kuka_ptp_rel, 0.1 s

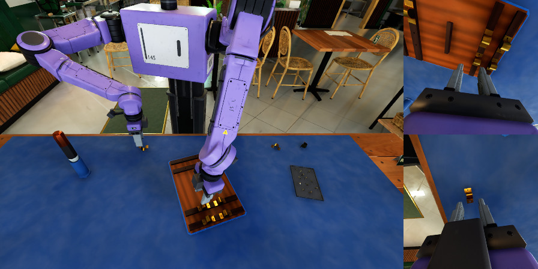R joints 88 30 63 122 -84 -82 6, 332 -67 64, 1 -3 -100, 91 41 0, 36. L joints 124 13 2 95 8 -33 -49, 515 266 80, 2 -15 -99, 75 65 -9, 36. Torso joints 775. Base. Camera 825 336 634, -72 -18 -68, -26 96 2

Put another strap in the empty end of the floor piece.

L: PTP_REL {A1 0.54, A2 5.68, A3 1.31, A4 1.29, A5 1.65, A6 -0.69, A7 -1.17}
